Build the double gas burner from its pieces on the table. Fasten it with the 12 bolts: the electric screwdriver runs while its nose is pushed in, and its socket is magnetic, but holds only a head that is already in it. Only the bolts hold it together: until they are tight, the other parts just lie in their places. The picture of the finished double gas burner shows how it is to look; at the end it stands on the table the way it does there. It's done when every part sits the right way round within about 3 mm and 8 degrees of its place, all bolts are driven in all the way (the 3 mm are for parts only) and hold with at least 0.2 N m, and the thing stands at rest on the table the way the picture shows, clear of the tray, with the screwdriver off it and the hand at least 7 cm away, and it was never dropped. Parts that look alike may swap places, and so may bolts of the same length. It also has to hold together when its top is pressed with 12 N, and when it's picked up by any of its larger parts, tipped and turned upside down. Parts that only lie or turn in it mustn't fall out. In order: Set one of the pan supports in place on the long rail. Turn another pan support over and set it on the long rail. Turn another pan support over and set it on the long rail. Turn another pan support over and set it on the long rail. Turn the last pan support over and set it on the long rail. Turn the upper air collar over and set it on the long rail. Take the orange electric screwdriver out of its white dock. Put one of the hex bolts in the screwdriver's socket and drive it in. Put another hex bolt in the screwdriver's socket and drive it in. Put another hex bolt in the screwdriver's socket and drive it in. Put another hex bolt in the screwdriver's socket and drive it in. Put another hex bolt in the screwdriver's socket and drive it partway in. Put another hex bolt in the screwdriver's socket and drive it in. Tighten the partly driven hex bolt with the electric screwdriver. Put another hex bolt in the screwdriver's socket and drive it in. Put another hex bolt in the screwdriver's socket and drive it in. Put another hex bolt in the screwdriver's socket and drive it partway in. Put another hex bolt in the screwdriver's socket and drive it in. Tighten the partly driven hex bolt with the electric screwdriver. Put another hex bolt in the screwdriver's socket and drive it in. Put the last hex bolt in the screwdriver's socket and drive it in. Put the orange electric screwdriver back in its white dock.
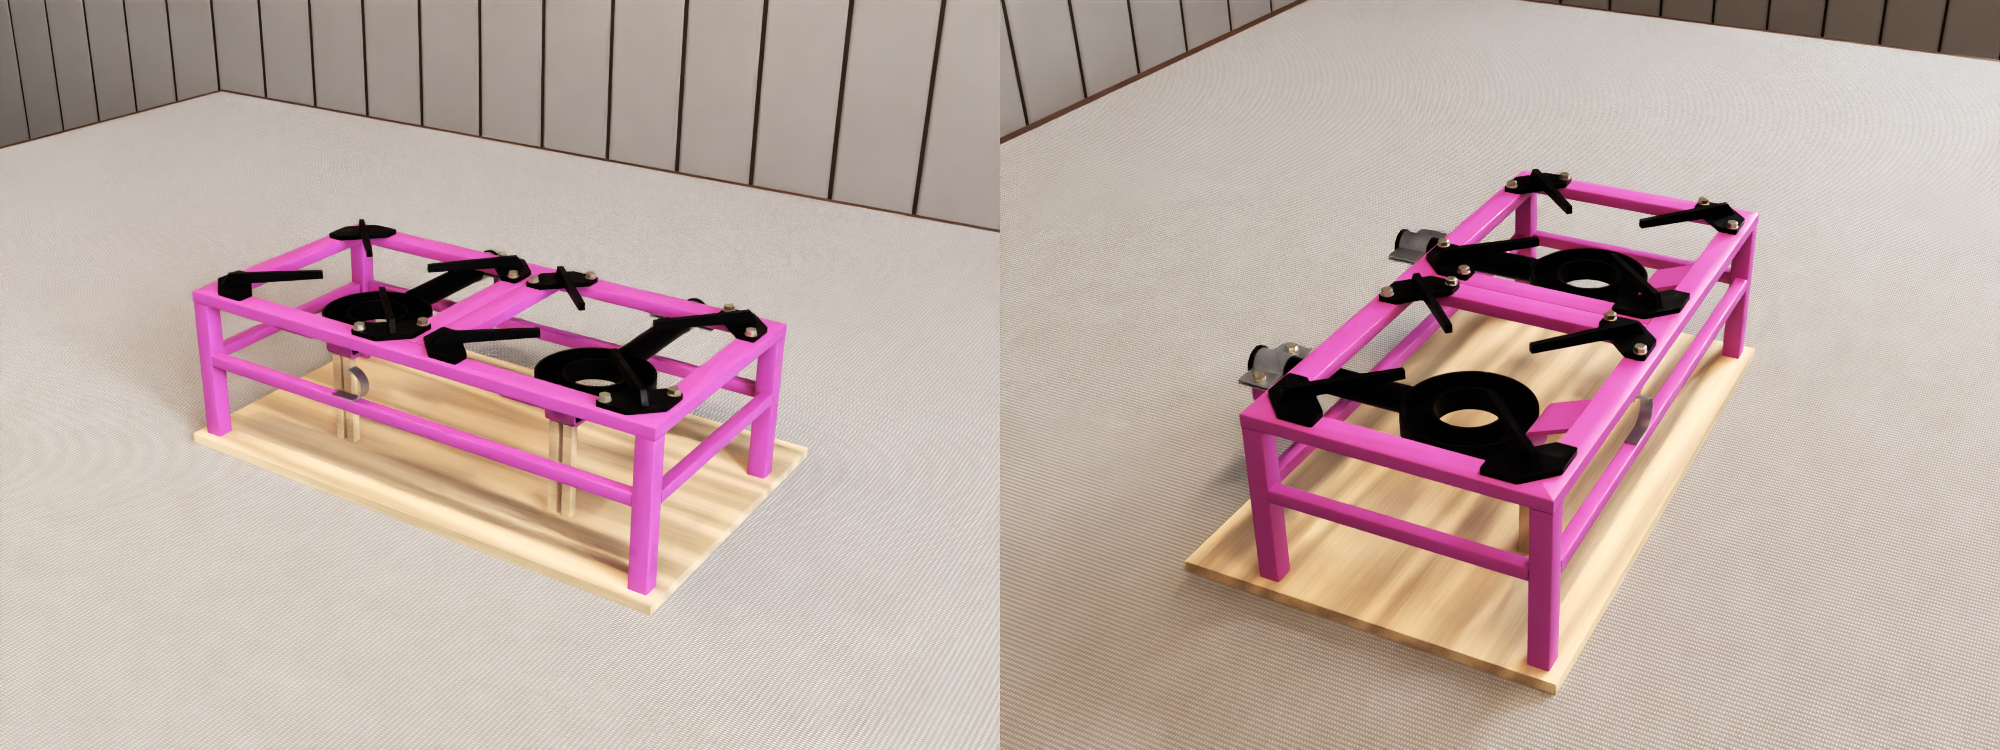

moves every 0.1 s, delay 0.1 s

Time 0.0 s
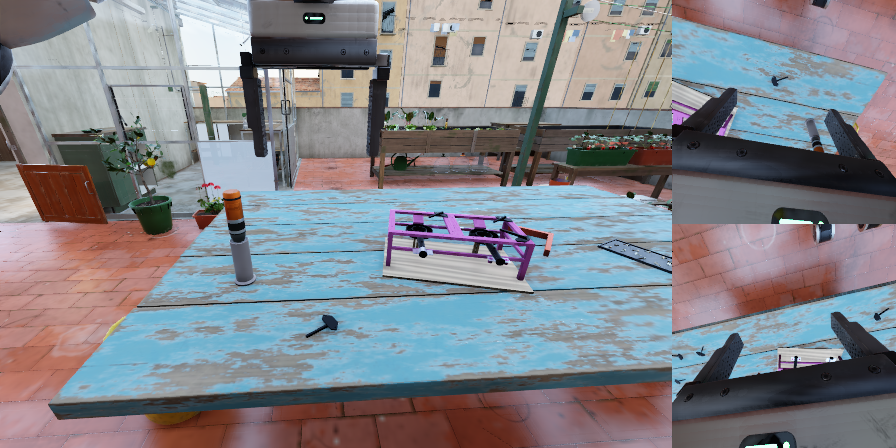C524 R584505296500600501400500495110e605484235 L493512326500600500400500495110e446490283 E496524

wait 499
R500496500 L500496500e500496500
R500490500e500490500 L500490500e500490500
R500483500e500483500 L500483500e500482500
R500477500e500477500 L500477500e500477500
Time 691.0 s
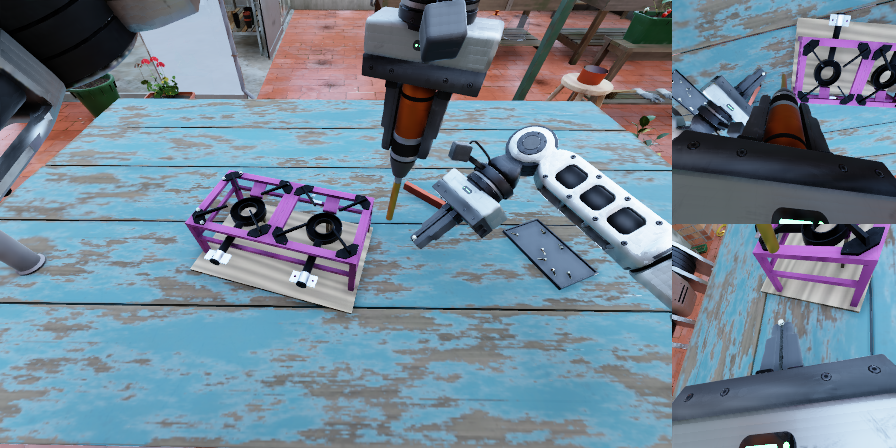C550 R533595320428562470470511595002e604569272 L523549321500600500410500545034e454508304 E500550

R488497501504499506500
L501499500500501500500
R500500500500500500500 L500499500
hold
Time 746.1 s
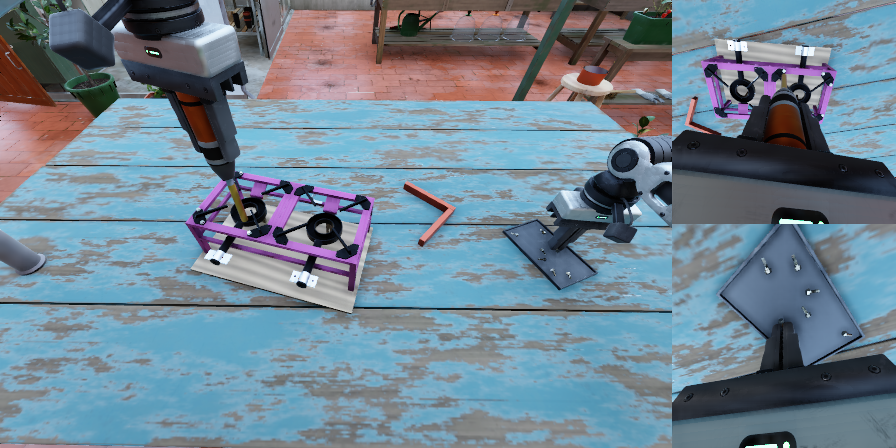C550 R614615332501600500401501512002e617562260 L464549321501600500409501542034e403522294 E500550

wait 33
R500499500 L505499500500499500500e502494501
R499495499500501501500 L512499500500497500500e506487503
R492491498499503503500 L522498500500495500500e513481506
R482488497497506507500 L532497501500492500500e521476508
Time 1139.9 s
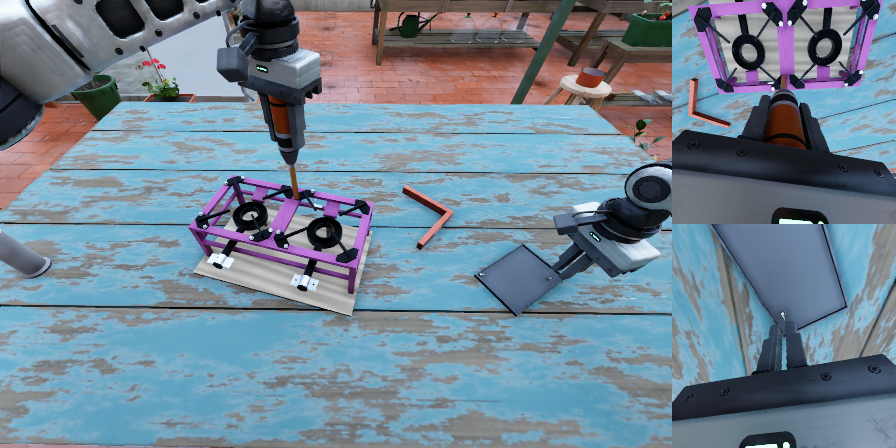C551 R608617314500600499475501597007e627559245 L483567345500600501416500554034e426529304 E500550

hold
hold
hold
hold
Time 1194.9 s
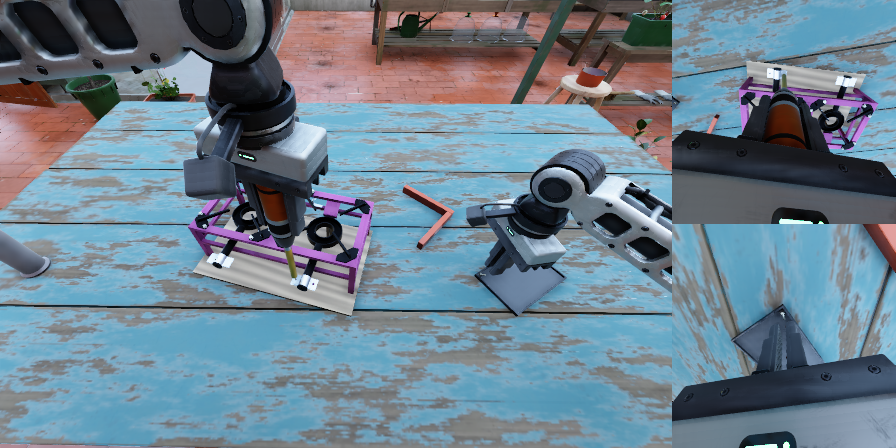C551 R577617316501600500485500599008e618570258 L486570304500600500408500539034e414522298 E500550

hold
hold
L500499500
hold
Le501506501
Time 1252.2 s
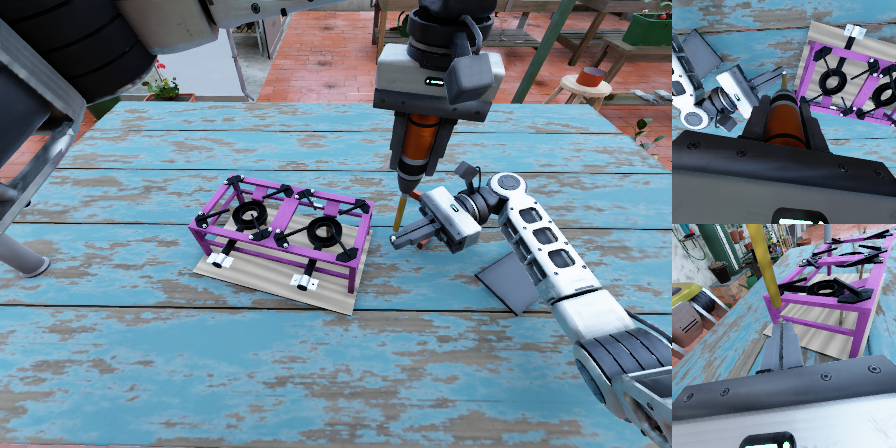C551 R527601320408522466465501594002e588592267 L527562320500600500404500528034e457517304 E500550

L500509499
L500506500
L500503500500502500500
L500501500500506500500
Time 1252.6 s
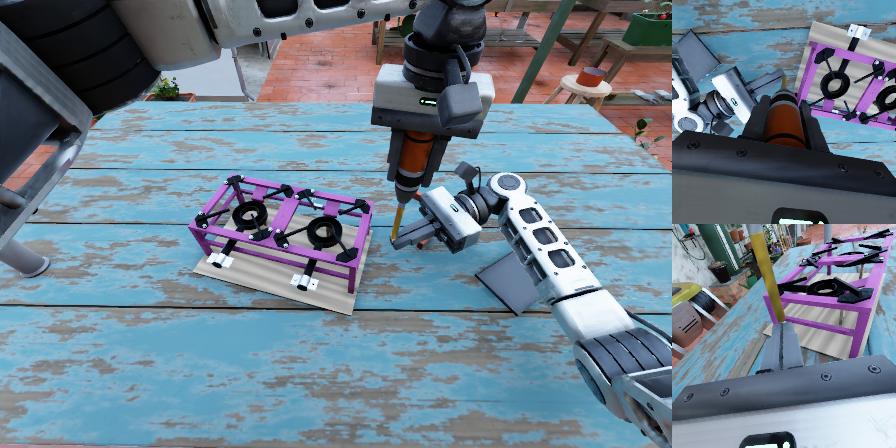C551 R527602320408522466465501594002e588592267 L527566320501600499404501528034e457519305 E500550

L500501500500509500500
L500501500500511500500
L500501499500512500500
L500500499501512500500
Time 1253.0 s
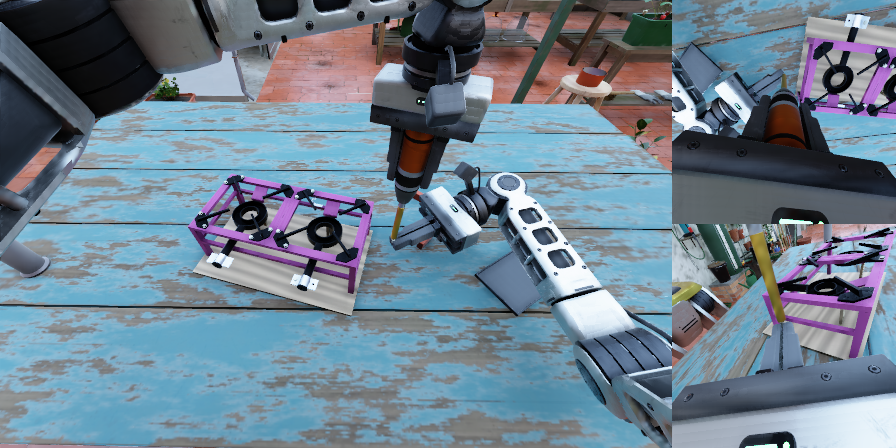C551 R527602320409522466465501594002e588592267 L527566320501600499409501541034e457520305 E500550

L500500500500512500500
L500501500500512500500
L500501500500512501500
L500501500500512501500
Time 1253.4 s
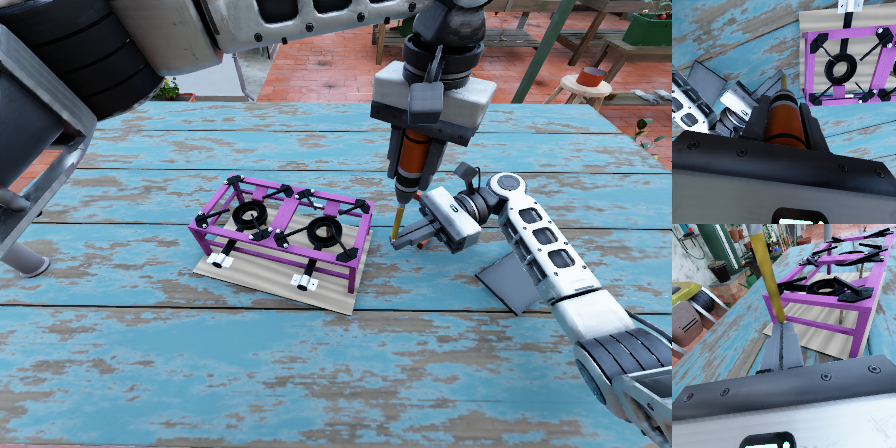C551 R527602320409522466465501594002e588592267 L527566320501600500418501557034e457521305 E500550

L500501500500508500500
L499501500500504500500
hold
hold
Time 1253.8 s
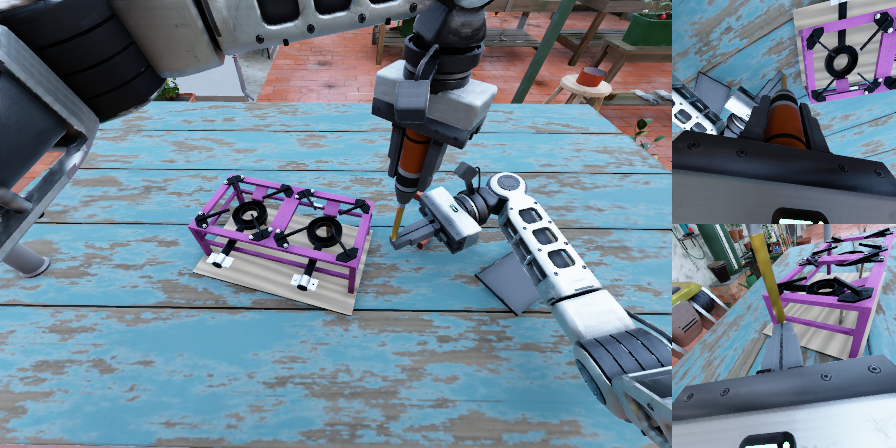C551 R527602320409522466465501594001e588592267 L527566320500600500424501565034e457521305 E500550

Le505528503
hold
L500501500
R500499500
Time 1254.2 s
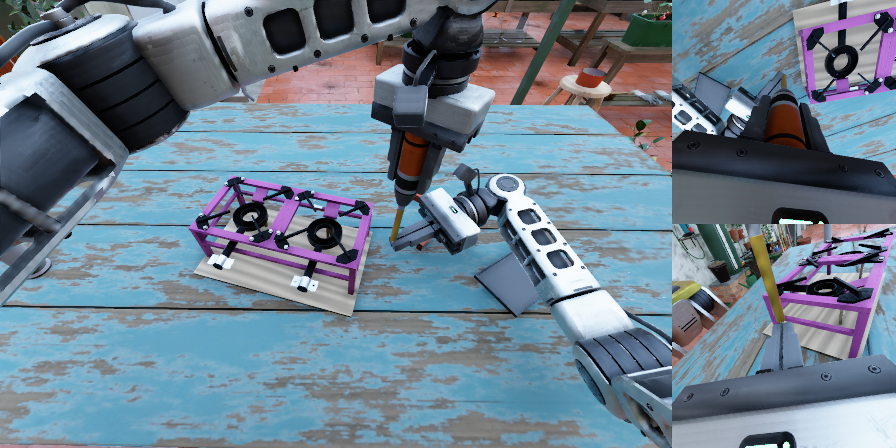C551 R527603320409522466465500594002e588592267 L527567320500600499424501565034e458529306 E500550

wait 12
L500500500500499500500
L500500499500498500500
L500500499500494500500
L499500499500491500500
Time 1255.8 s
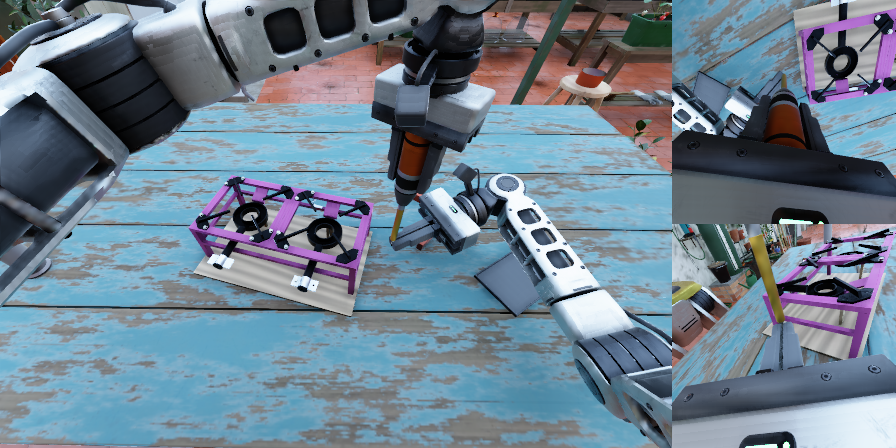C551 R527602320409522466465501594002e588592267 L527567320500600500423501564034e458529306 E500550

L499500500500490500500
L500500500500489500500
L500500500500489500500
L500500499500489500500
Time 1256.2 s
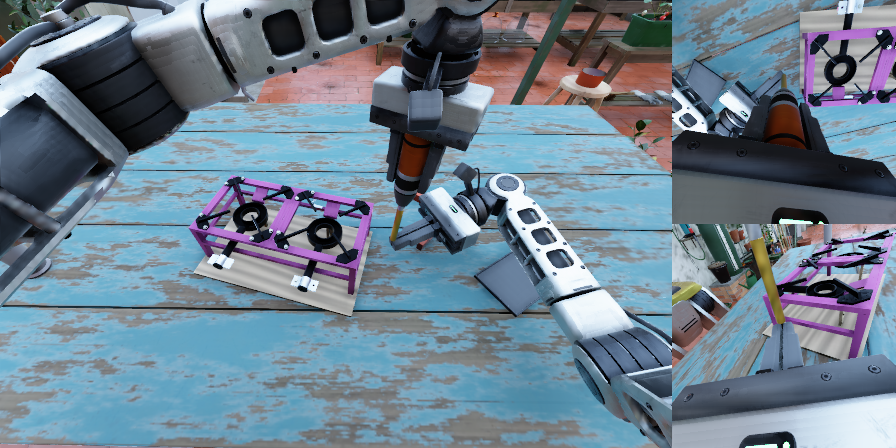C551 R527602320408522466465500594002e588592267 L527567320501600500415501552034e458529306 E500550

L500499500500489500500
L500499500500489500500
L500499500500490500500
L500499500500490500500
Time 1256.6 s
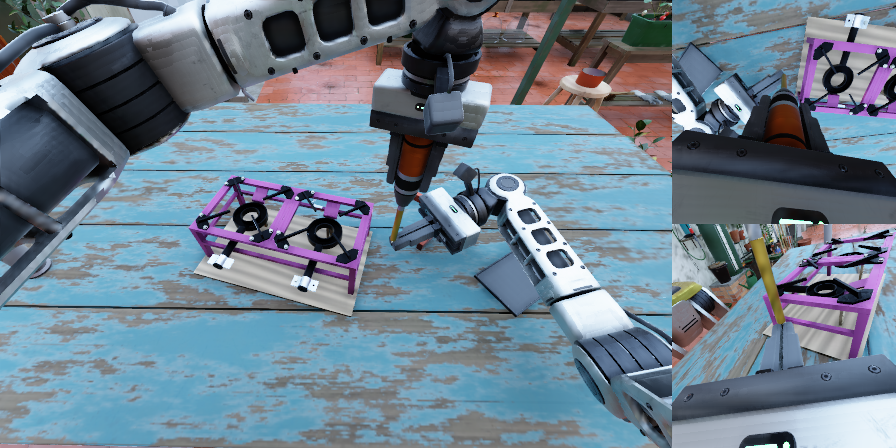C551 R527602320408522466465500594002e588592267 L527567320501600500407501537034e458530306 E500550

L500499500500493500500
hold
hold
hold
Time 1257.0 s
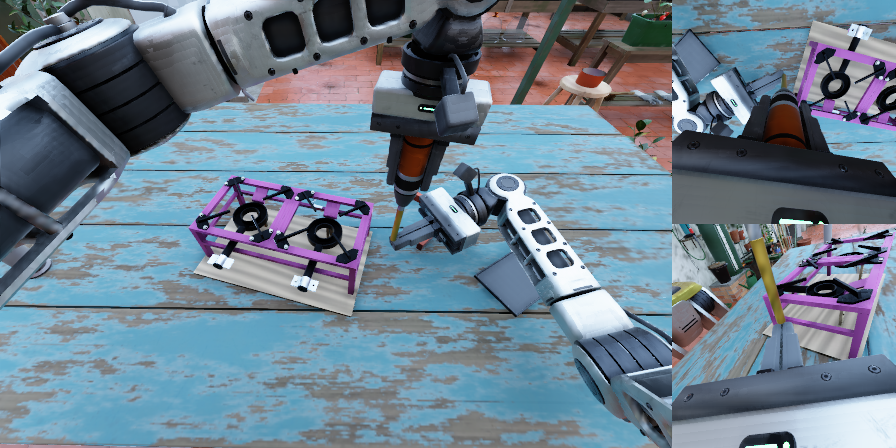C551 R527602320408522466465500594001e588592267 L527567320501600500404501528034e458530306 E500550

Le507520499
Re501503500
hold
hold
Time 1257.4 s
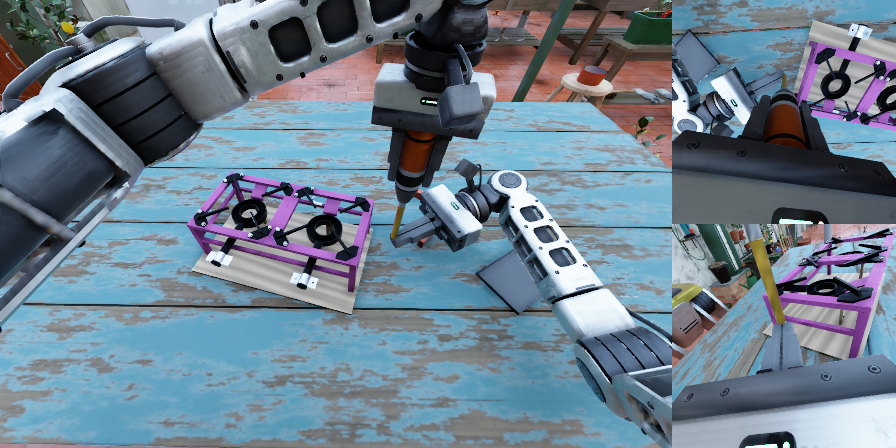C550 R525594320408522466465501594001e586586267 L525559320501600500404500528034e458527306 E500550

hold
hold
hold
hold
hold
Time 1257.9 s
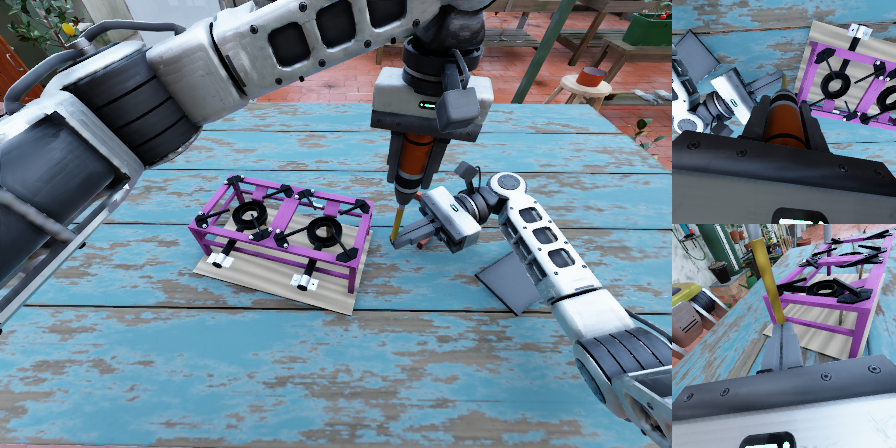C551 R527601320408522466465501594001e588592267 L527566320501600500404501528034e459533306 E500550

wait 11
R500500500500500500514
R500500500500500500512
hold
hold
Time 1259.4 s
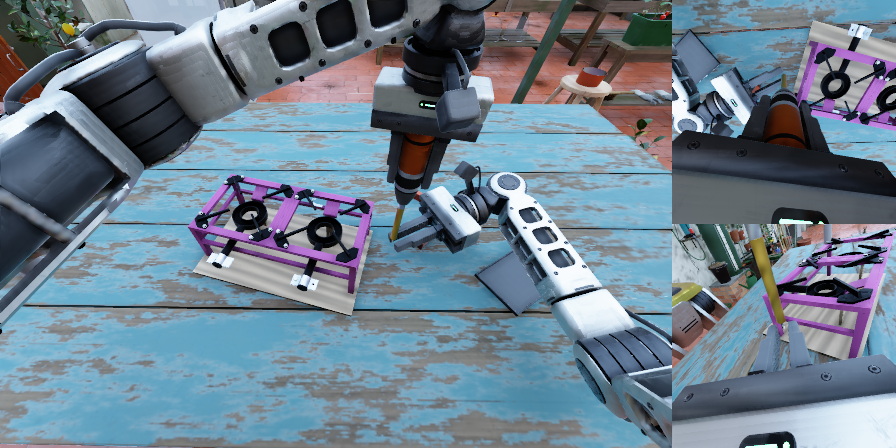C551 R527601320408522466465501594013e588592267 L527566320501600500404501528034e459533306 E500550

hold
R503499500 L499496499
R507498501501500499500 L497491498e498492500
R512496501504499498500e507496501 L493485496e492484501
R516493499508498496500 L487481493e485480501
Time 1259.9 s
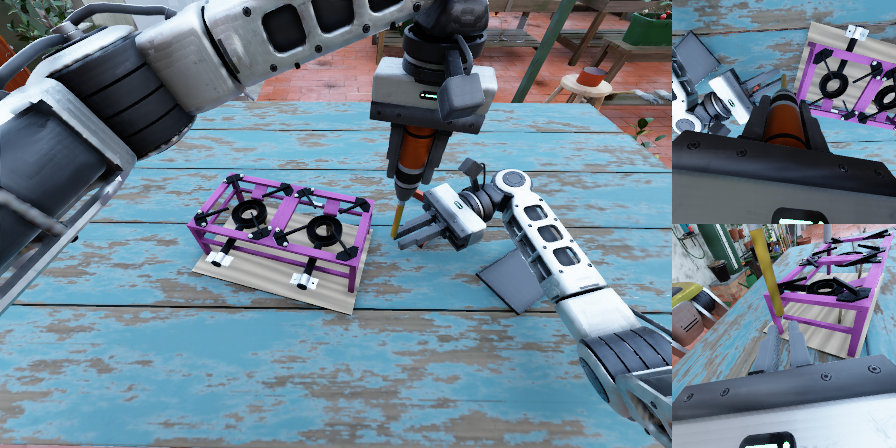C550 R527594320409523466465500594013e587586268 L524557320501600500404501528034e457525306 E500550

R522489496514497492500e524481498 L477480488e474476501
R525489493519495488500 L467486483e463476499
R527485491524492486500e532479496 L461490480e455473496
R527484488527489484500e536471495 L458496477e453475492
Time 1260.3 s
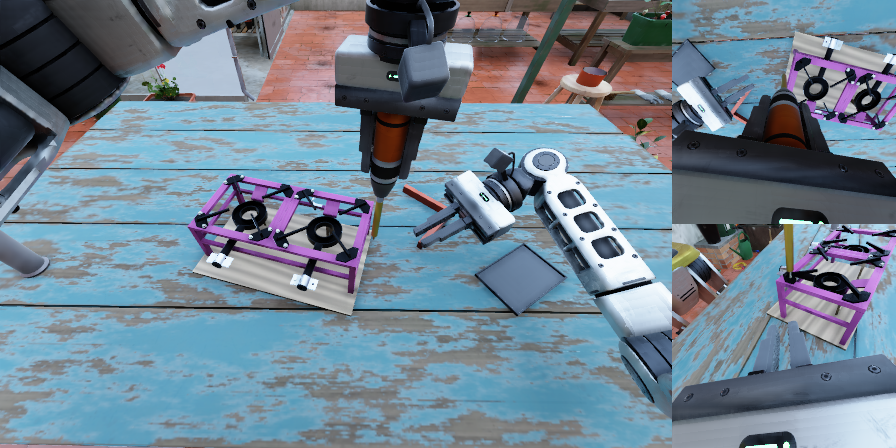C551 R539596318415542468459483589013e598587266 L515557314501600501404501528034e448523306 E500550

R529483487527486482500 L458504477e455487491
R530482486526485482500e533464495 L461512479
R530482487524483482500e530462494 L468518484499500501500
R532481487522482481500e527460494 L477519488
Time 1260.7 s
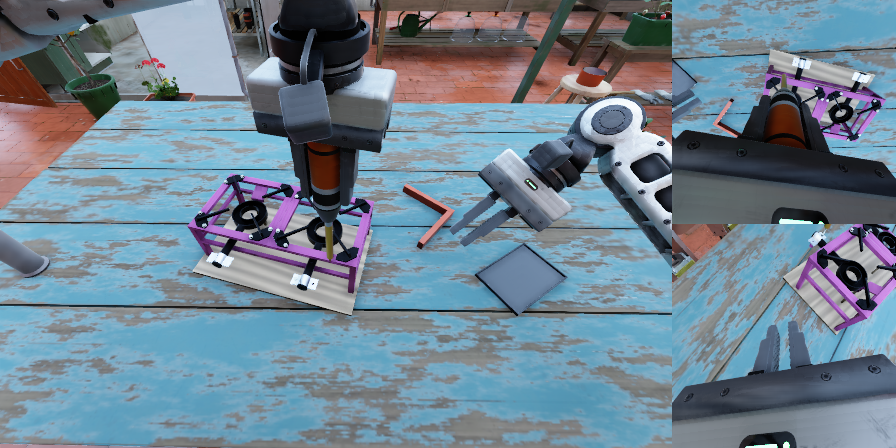C551 R551588313436574477435465568013e612574264 L498560305501600500404501528034e429517303 E500550

R533481488521480480500e523460494 L486517492
R533480488519479480500e520461493 L492514495
R532480487517479479500e517462493 L497509498
R531480488515479479500e514464492 L500505499
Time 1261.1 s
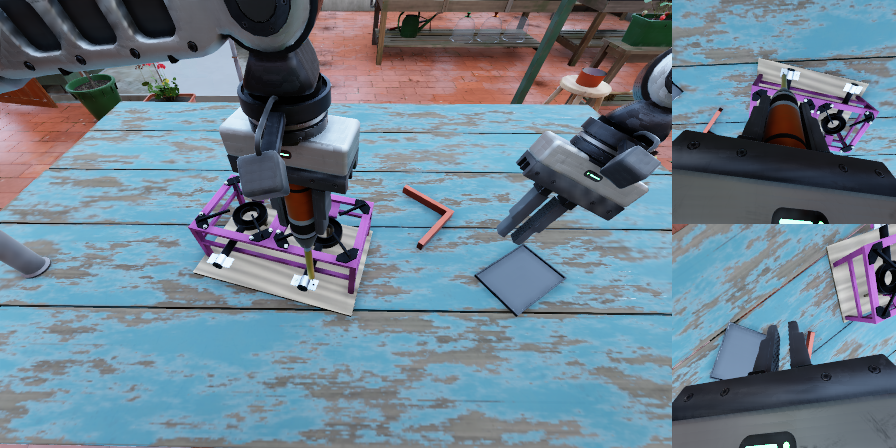C551 R565581308467594488410473534013e623557261 L493568301500600500404500528034e421522301 E500550

R527482490511480481500e509470494
R522484492508483484500
R516489494505488488500e503488498
R510492496503493492500
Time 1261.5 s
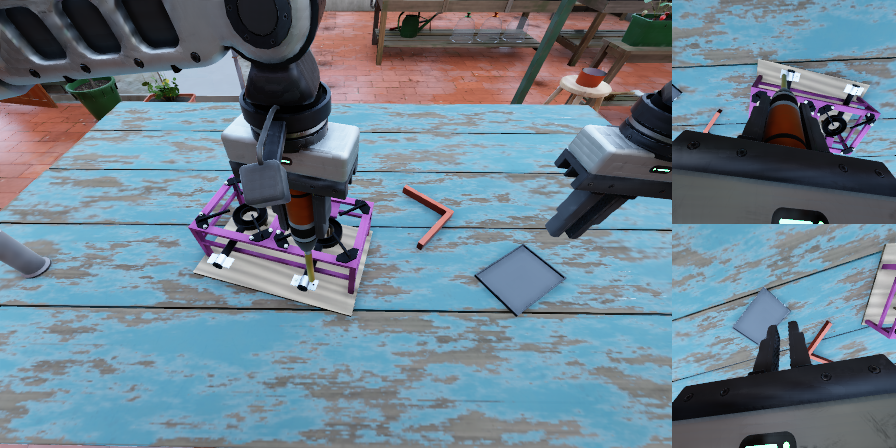C551 R576573304495600498400495505013e627545258 L493569301500600500404500528034e421523302 E500550

R505496498502497496500
hold
R500500500
R500500500499500500500
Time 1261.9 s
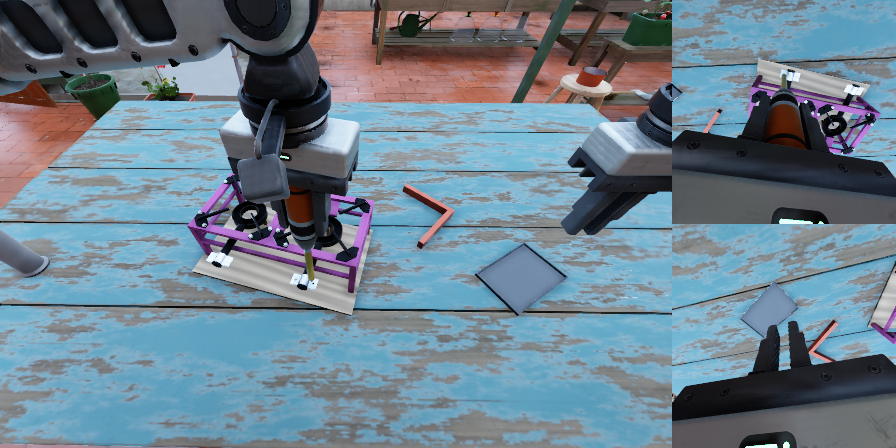C550 R576565303501600501400501501013e626536258 L491562302500600500404500528034e419516302 E500550

hold
hold
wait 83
L501502500
L501504501
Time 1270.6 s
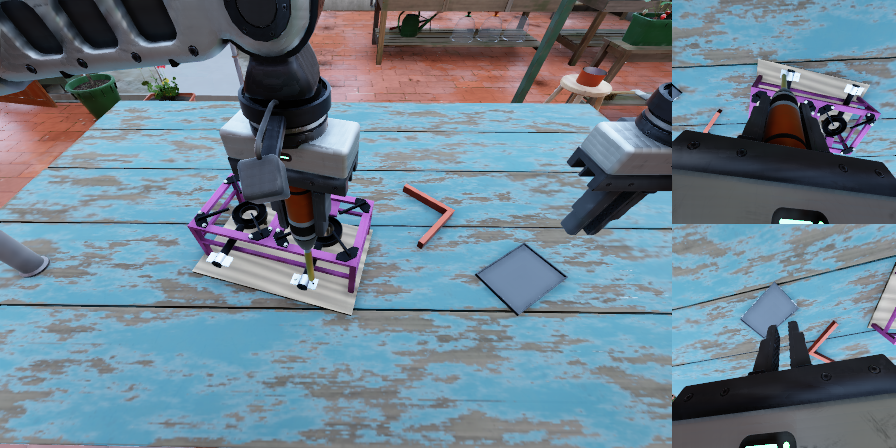C550 R576565303501600500400501501013e626536258 L491562302500600500404500528034e419516302 E500550

L501505501
L500504500
L500503499
hold
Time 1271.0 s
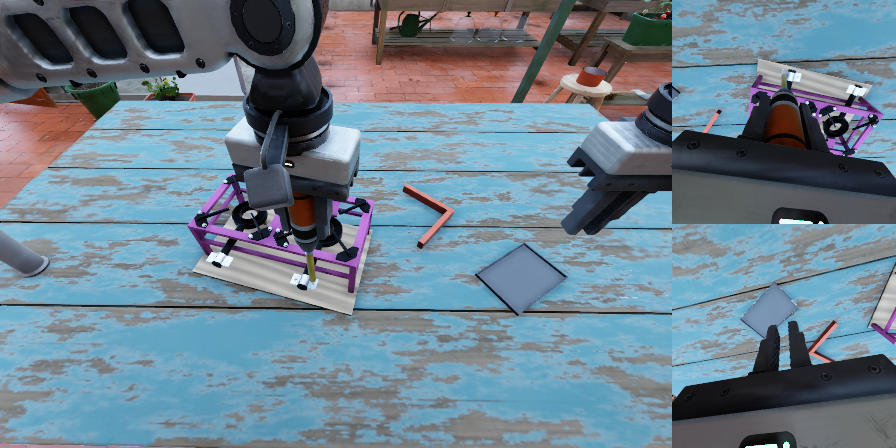C550 R576565303501600500400501501013e626536258 L491564302500600500404500528034e420517302 E500550

hold
hold
L500499500e500505501
hold
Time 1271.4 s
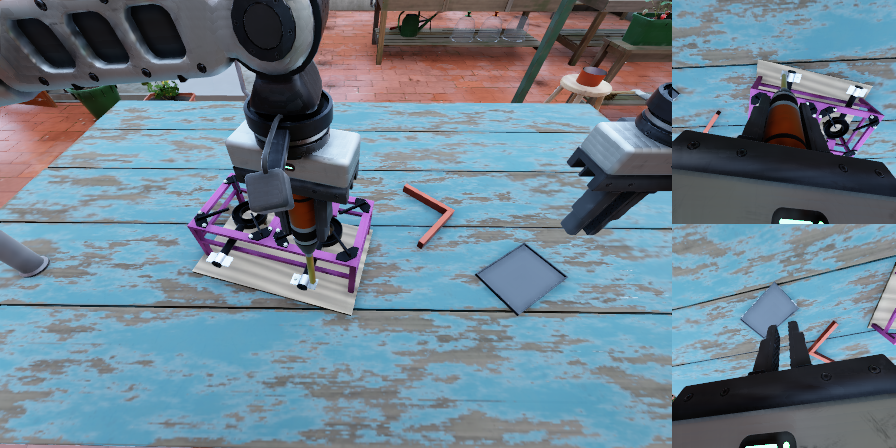C550 R576565303501600500400501501013e626536258 L491565302500600500404500528034e420518302 E500550

hold
hold
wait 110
L500501500
L500502500
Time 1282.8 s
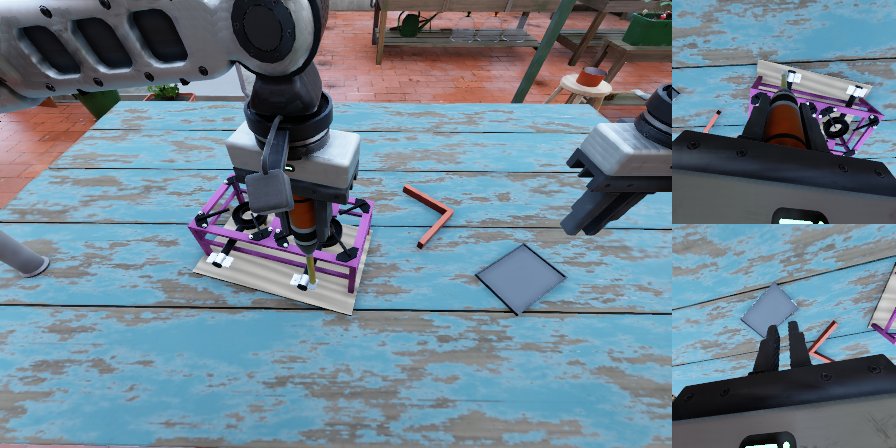C551 R578571303501600500400501501013e628542258 L493571302500600500404500528034e422525302 E500550

L500502500
hold
L500500500
hold
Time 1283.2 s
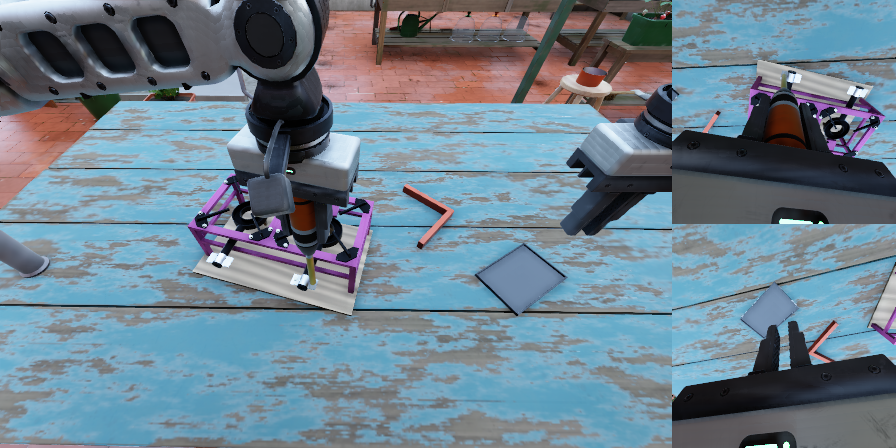C551 R578571303501600500400501501013e628542258 L493572302500600500404500528034e422526302 E500550

hold
hold
Le500506501
hold
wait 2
